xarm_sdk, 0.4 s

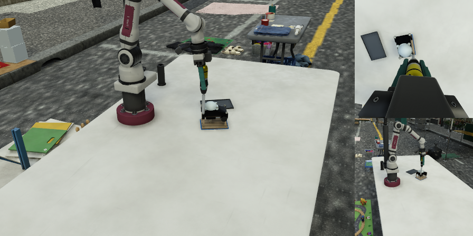R 332 10 963, 13 4 -99, 17 -99 -1, 31. Camera 815 -1242 1535, -39 79 -47, 91 42 -4
arm.set_servo_cartesian([332.0, 10.3, 962.7, -179.2, -7.8, 9.7])
arm.set_gripper_position(326)

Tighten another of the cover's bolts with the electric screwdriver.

arm.set_servo_cartesian([332.2, 9.5, 957.7, -179.7, -8.2, 9.8])
arm.set_gripper_position(4)
